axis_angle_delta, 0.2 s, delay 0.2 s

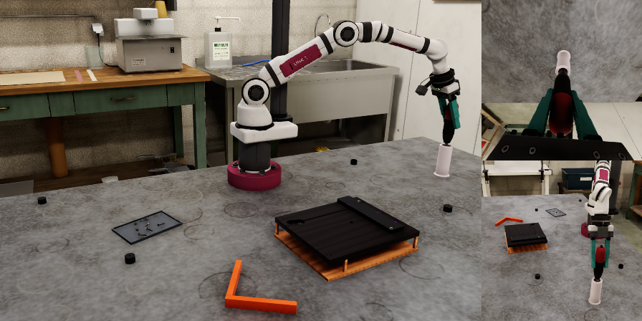R 199 590 177, 6 37 -93, -99 15 -1, 34. Camera 1182 -538 537, -87 36 -34, 38 92 0

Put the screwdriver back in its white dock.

position: 0.0 0.0 -0.8; gripper: 0.0
